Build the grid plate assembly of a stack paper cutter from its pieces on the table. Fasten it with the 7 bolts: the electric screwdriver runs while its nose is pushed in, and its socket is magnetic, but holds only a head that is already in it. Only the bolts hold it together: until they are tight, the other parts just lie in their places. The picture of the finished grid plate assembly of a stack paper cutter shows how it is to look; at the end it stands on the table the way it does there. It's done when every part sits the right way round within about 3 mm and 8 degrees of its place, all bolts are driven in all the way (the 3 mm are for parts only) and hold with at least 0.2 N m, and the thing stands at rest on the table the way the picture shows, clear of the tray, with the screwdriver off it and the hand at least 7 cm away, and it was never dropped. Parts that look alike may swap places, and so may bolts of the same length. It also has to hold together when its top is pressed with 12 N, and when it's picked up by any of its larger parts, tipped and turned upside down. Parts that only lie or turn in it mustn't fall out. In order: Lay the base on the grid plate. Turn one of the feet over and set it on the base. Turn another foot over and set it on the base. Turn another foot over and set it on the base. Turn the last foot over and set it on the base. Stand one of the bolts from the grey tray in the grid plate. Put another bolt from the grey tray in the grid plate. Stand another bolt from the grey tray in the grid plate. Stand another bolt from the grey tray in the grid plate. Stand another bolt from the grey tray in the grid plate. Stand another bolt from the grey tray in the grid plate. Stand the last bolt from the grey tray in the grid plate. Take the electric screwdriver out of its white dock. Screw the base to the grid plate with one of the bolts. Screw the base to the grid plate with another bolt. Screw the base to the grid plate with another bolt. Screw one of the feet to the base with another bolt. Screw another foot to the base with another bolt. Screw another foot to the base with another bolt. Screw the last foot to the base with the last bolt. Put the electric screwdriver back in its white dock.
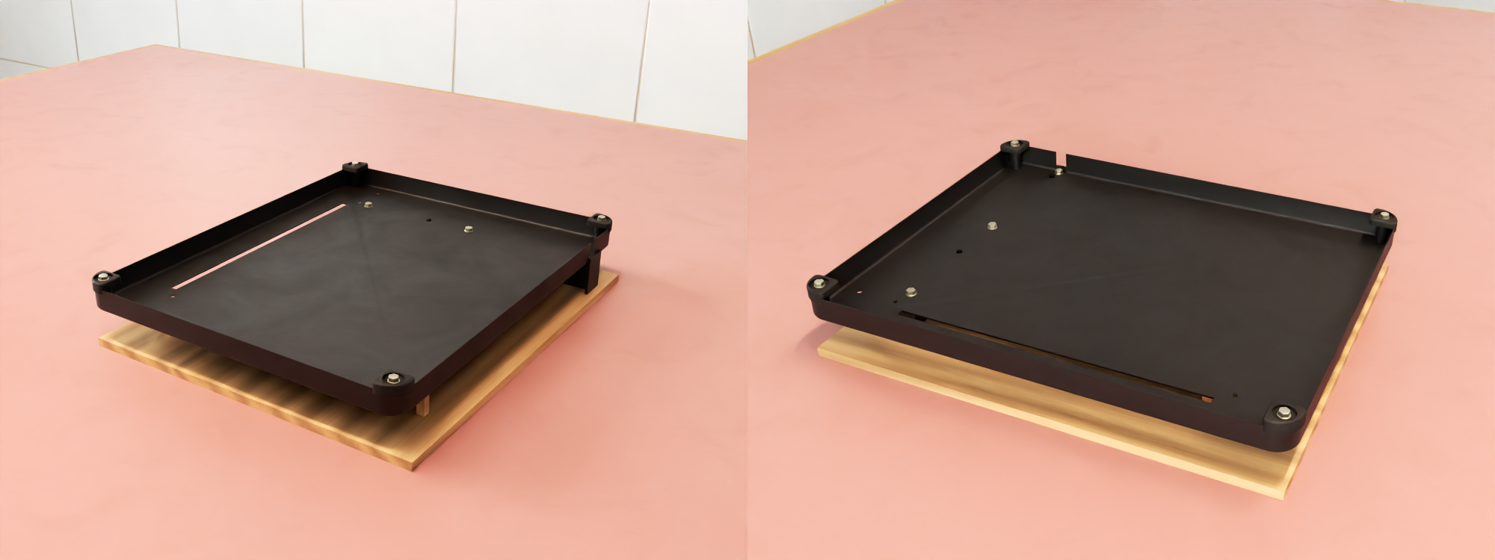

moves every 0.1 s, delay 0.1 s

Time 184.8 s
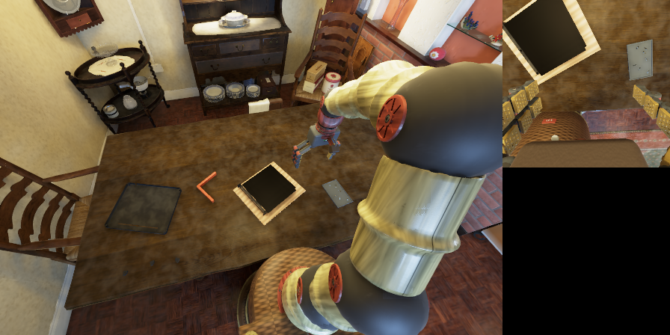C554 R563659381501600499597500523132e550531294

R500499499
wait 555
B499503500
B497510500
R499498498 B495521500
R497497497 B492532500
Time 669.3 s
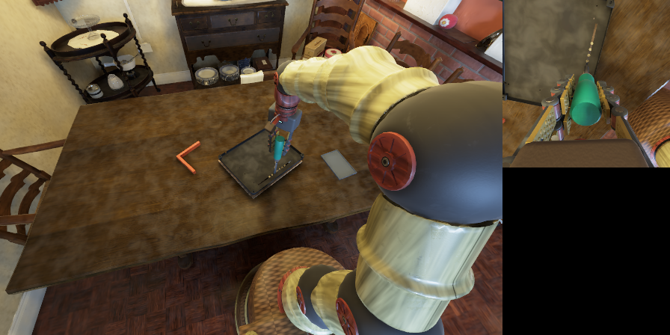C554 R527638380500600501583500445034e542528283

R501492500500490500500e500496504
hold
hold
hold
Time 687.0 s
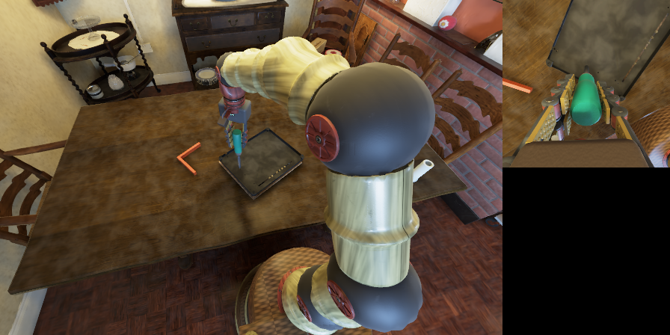C554 R489637386500600501594500466034e531531295

R502501500
R502504500
R501504499
hold
hold
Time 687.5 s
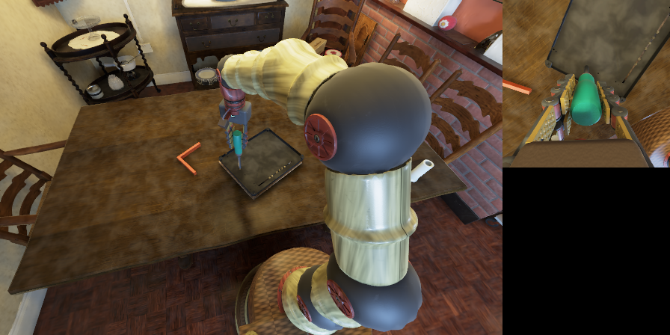C554 R489638386500600501594500466034e531532296

hold
hold
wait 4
R501500499
R502502500
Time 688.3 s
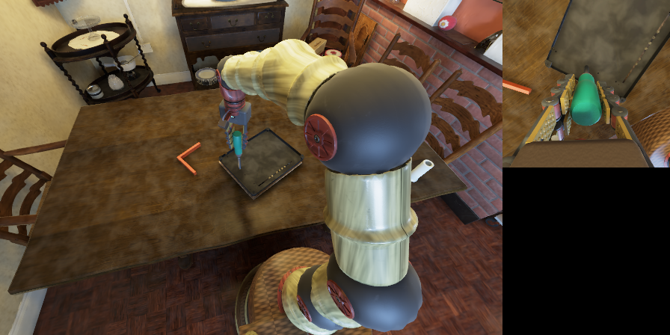C554 R489639386500600501594500466034e531532296

hold
R501499499
hold
R501499499
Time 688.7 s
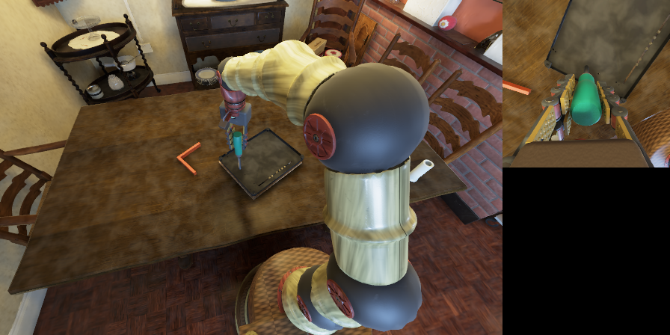C554 R489640386500600501594500466034e531532296

hold
hold
hold
hold
hold
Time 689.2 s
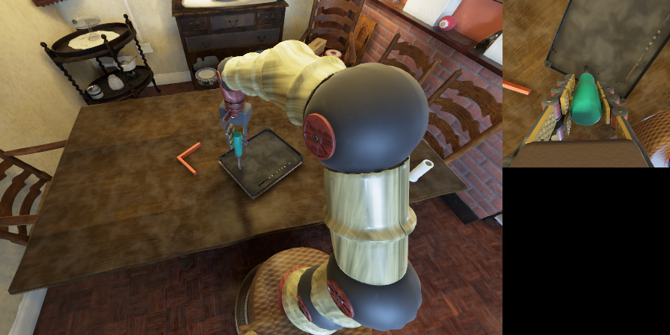C554 R489640386500600501594500466034e531532297

hold
hold
hold
hold
hold
hold
hold
hold
hold
hold
hold
hold
hold
hold
hold
hold
hold
hold
hold
hold
hold
hold
hold
hold
hold
hold
R501500499
hold
hold
hold
R501501499
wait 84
R501501499
hold
hold
R502501499
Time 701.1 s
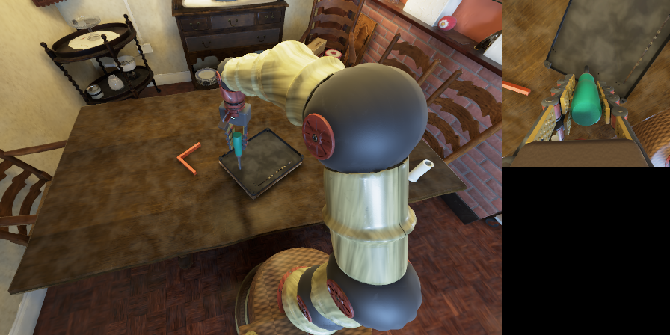C554 R489640386500600501594500466034e530532297

hold
R501502499
hold
R501501499
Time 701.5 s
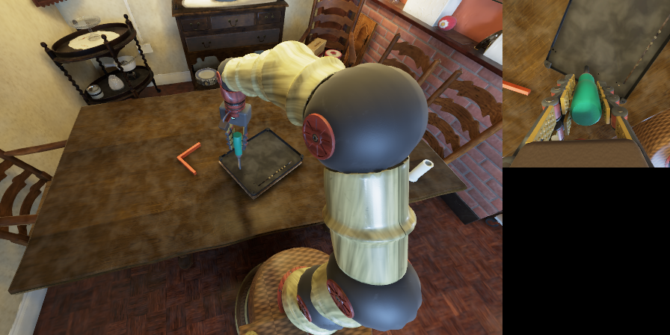C554 R489640386500600501594500466034e530532297

hold
hold
R501502499
hold
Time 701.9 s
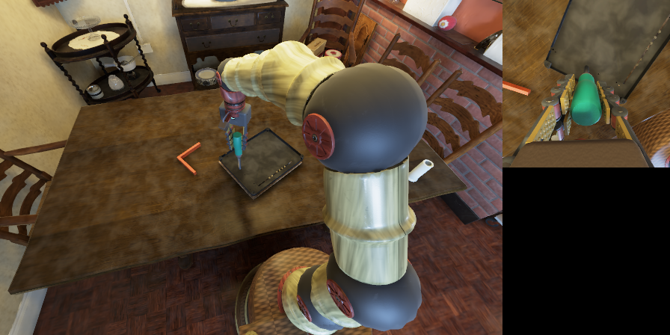C554 R489640386500600501594500466034e530532297

R501501499
hold
R502501499
hold
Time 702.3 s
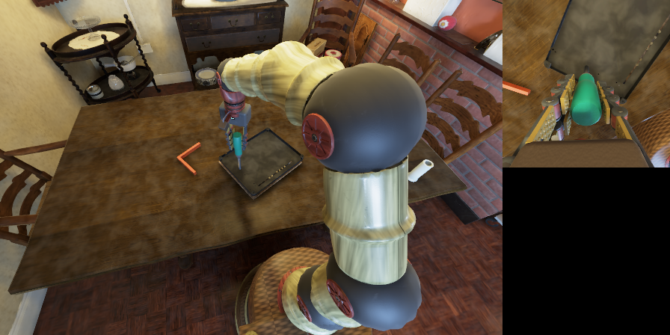C554 R489640386500600501594500466034e530532297

hold
R501501499
hold
R501502499
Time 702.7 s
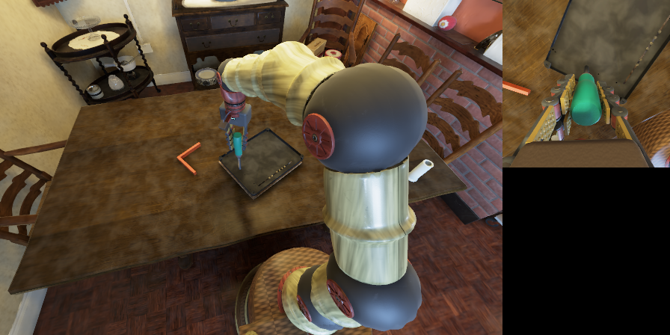C554 R489641386500600501594500466034e530532297

hold
hold
hold
hold
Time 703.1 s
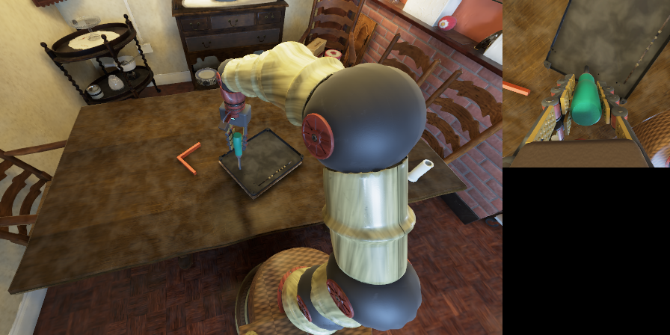C554 R489641386500600501594500466034e530532297

hold
hold
hold
hold
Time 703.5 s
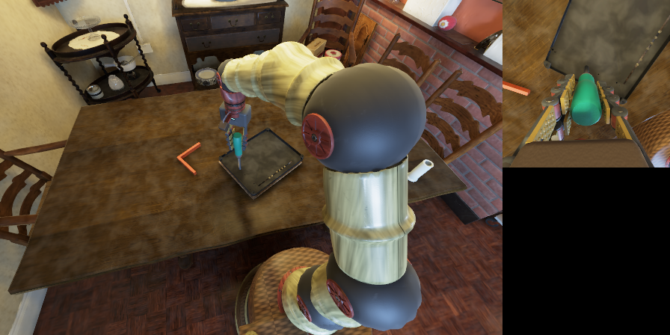C554 R489641386500600501594500466034e530532297

R501501499
hold
hold
R501501499
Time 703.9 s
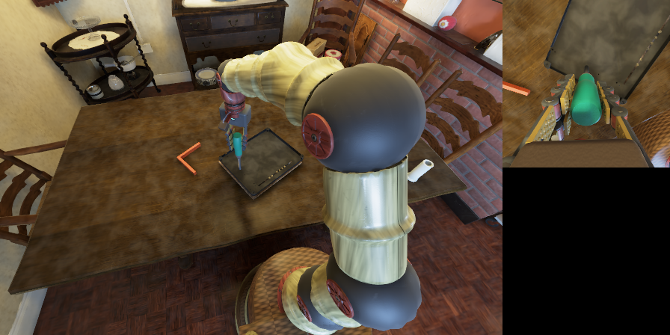C554 R489641386500600501594500466034e530532297

hold
hold
R501502499
hold
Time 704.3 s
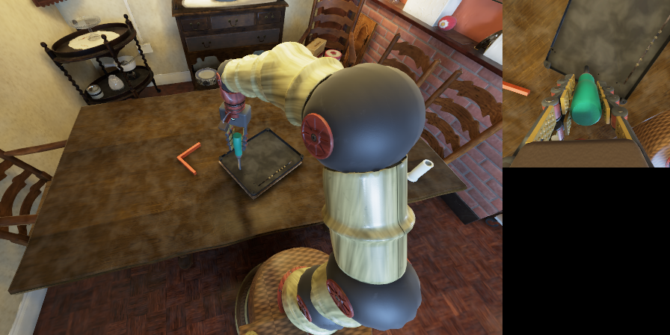C554 R489641386500600501594500466034e530532297

R502501499
hold
hold
R501501499
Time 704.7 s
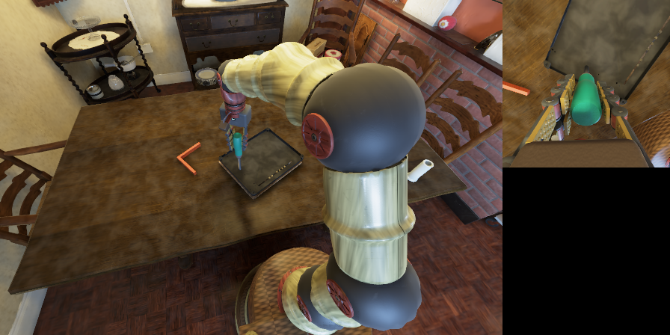C554 R489641387500600501594501466034e530532297

hold
hold
hold
hold
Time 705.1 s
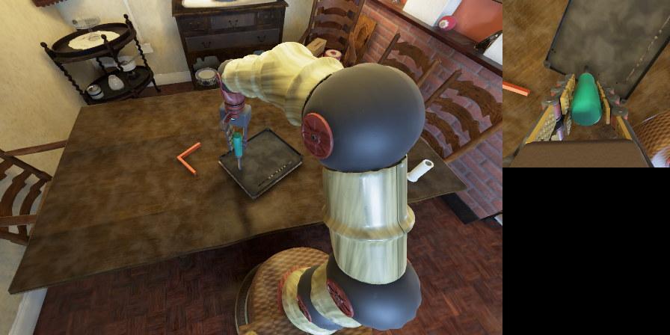C554 R489641387500600501594500466034e530532297

hold
hold
hold
R501488499
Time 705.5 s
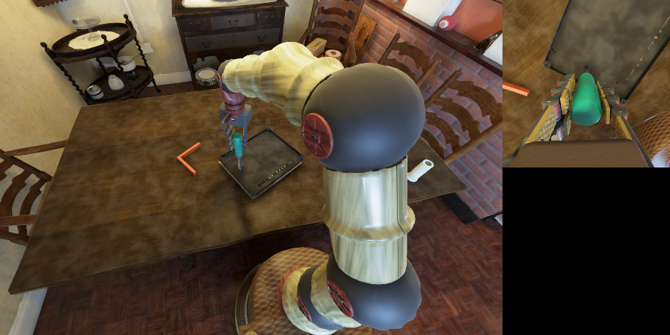C554 R489641387500600501594500466034e530532297

R501467499
R501459499
R502471499
hold
